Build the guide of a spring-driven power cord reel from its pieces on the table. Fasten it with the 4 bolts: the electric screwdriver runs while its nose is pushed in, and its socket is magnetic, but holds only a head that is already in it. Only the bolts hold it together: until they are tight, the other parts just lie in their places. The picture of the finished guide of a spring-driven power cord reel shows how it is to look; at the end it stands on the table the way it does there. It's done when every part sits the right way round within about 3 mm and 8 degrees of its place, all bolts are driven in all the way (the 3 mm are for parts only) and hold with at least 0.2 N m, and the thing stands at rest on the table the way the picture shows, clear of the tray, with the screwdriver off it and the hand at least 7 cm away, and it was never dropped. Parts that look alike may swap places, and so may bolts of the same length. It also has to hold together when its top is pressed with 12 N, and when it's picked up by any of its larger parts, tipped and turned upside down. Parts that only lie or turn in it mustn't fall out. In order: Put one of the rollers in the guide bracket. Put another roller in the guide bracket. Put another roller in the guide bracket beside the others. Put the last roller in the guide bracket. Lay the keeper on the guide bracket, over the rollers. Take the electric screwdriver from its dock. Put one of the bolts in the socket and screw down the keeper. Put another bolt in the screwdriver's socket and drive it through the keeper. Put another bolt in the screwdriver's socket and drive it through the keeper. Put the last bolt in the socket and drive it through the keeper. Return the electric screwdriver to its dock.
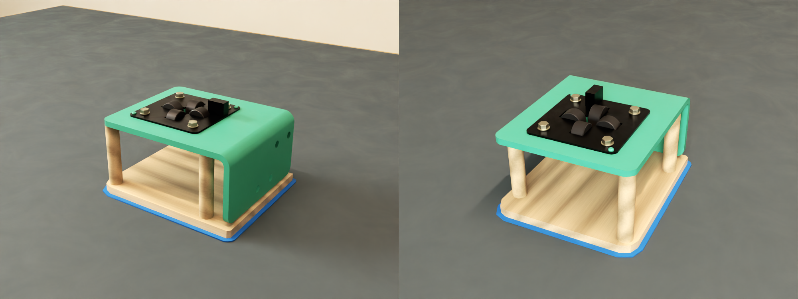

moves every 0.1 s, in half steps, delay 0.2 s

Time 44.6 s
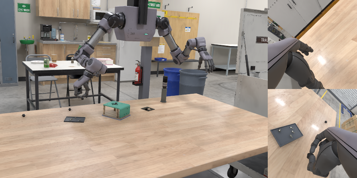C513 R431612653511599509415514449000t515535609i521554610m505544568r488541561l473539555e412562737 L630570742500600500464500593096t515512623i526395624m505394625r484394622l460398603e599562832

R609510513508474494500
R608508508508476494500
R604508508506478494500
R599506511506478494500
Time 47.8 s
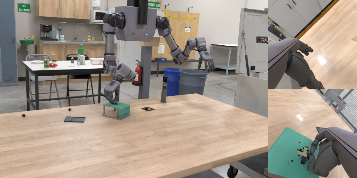C513 R473619658499600499437498423000t515535609i521554610m505544568r488541561l473539555e458577754 L630570742500600500464500593096t515512623i526395624m505394625r484394622l460398603e599562832

R500506500
R500504500
hold
hold
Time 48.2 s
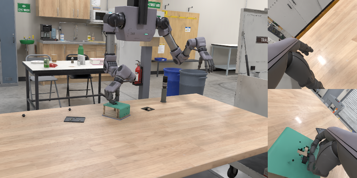C513 R473620658499600498437498423000t515535609i521554610m505544568r488541561l473539555e458577755 L630570742500600500464500593096t515512623i526395624m505394625r484394622l460398603e599562832

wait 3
Rt500501499i500499499
Rt500499500i500501500
hold
Rt500499500
Rt500497500i500505500m500500502r500499502l500500501
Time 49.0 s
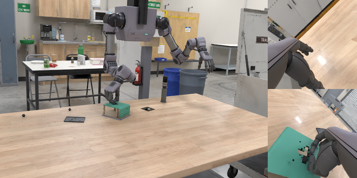C513 R473620658499600498437498423000t515535609i522554610m505544568r488541561l473539555e458577755 L630570742500600500464500593096t515512623i526395624m505394625r484394622l460398603e599562832

Rm500500504r500499503l500499503
Rt500499500m500500504r500499504
Rm500500504l500499503
R500498500r500500502
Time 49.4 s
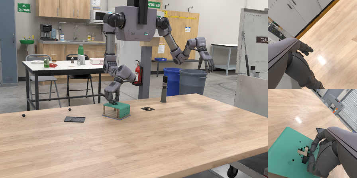C513 R473620658499600498437498423004t515532609i522559610m505544571r489540563l473538557e458577755 L630570742500600500464500593096t515512623i526395624m505394625r484394622l460398603e599562832

R500494500t500501500
R500482500t500497500i500503500r500500501
R500468500
R500462500i500503500
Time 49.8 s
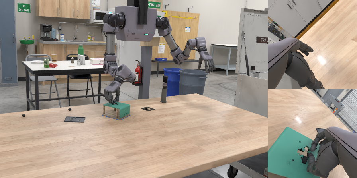C513 R473619658499600498437498423004t515533609i522560610m505544574r489540565l473537559e458577754 L630570742500600500464500593096t515512623i526395624m505394625r484394622l460398603e599562832

R500462500
R499474498
R499488498
R500498500
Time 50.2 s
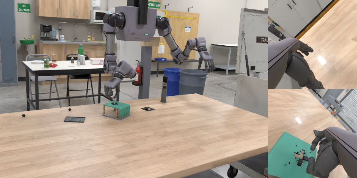C513 R473611658499600498436498423008t515530609i522563610m505544574r489540566l473537559e459577754 L630570742500600500464500593096t515512623i526395624m505394625r484394622l460398603e599562832

hold
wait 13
R495500498500496500500
R486502494500488500500
R468504490500476500500
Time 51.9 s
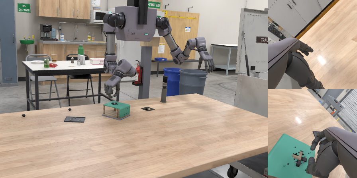C513 R473611658499600498437498423008t515530609i522563610m505544574r489540566l473537559e458577753 L630570742500600500464500593096t515512623i526395624m505394625r484394622l460398603e599562832

R447504485500462500500
R430506483500448500500
R421508479500440500500
R416508479500438500500
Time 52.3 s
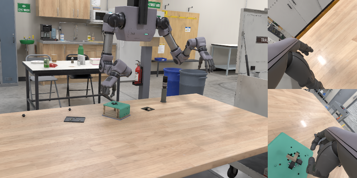C513 R464612656499600498455498411008t515530609i522563610m505544574r489540566l473537559e439575753 L630570742500600500464500593096t515512623i526395624m505394625r484394622l460398603e599562832

R415508477501436497500
R415508477501436497500
R415508477501434497500
R419508479501434497500
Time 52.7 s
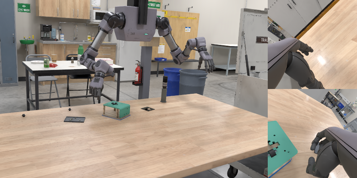C513 R447614651499600498500498400008t515530609i522563610m505544574r489540566l473537559e402556746 L630570742500600500464500593096t515512623i526395624m505394625r484394622l460398603e599562832

R424508484502436499500
R434506492500442500500
R451506501499450498500
R464508508499458498500
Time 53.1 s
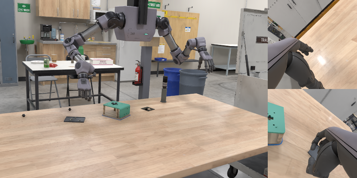C513 R430616648500600500547500411008t515530609i522563610m505544574r489540566l473537559e384530734 L630570742500600500464500593096t515512623i526395624m505394625r484394622l460398603e599562832

R468508512500462500500
R469508514501462502500
R473506517503462501500
R475506520502458499500
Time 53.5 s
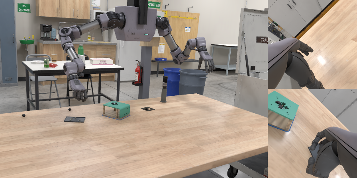C513 R422618650500600499572499430008t515530609i522563610m505544574r489540566l473537559e382518725 L630570742500600500464500593096t515512623i526395624m505394625r484394622l460398603e599562832

R470506525502448499500
R466508529502440499500
R461508534502436499500
R461510537503436501500
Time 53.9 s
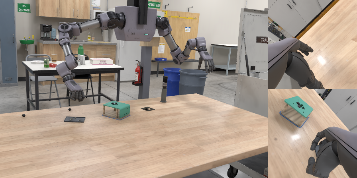C513 R415619654500600499591500458008t515530609i522563610m505544574r489540566l473537559e383518722 L630570742500600500464500593096t515512623i526395624m505394625r484394622l460398603e599562832

R463510533503440501500
R469508528503448501500
R477506521503460501500
R483504516503474501500
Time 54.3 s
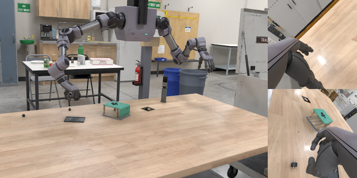C513 R407621661500600499600500501008t515530609i522563610m505544574r489540566l473537559e386525721 L630570742500600500464500593096t515512623i526395624m505394625r484394622l460398603e599562832

R491502509503486501500
hold
hold
hold
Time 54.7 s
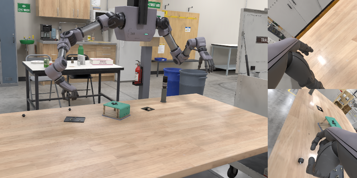C513 R404622663500600500598500518008t515530609i522563610m505544574r489540566l473537559e388527721 L630570742500600500464500593096t515512623i526395624m505394625r484394622l460398603e599562832

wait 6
R500506500
R498522501
R498540501
R499552503500502500500
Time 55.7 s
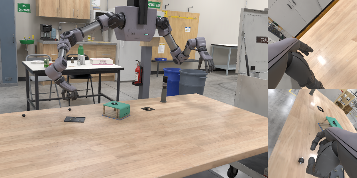C513 R404623663500600500598500518008t515530609i522563610m505544574r489540566l473537559e389530721 L630570742500600500464500593096t515512623i526395624m505394625r484394622l460398603e599562832

R501554502
R501540502
R501526502
R500512500
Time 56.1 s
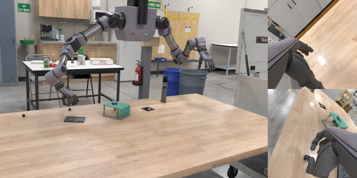C513 R404633664500600501599499517008t515530609i522563610m505544574r489540566l473537559e397541720 L630570742500600500464500593096t515512623i526395624m505394625r484394622l460398603e599562832

hold
R500502500
R500502500
Rt500504500i500497500
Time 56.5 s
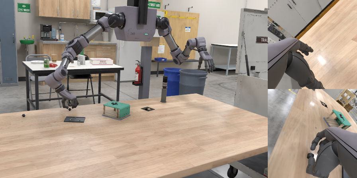C513 R404635664500600501598500517008t515530609i522563610m505544574r489540566l473537559e398542720 L630570742500600500464500593096t515512623i526395624m505394625r484394622l460398603e599562832

Rt500507500i499495500
hold
Ri499495500
Ri499495500
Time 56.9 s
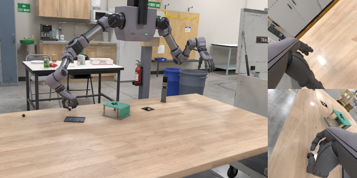C513 R404636664500600501598500517002t515534609i522560610m505544574r489540566l473537559e398542720 L630570742500600500464500593096t515512623i526395624m505394625r484394622l460398603e599562832

Rt501497500i500497500
Rt501500498i500498498m500500499r500500499
Rm500500497r500500497l500501498
Rt500504498i500498498l500500498
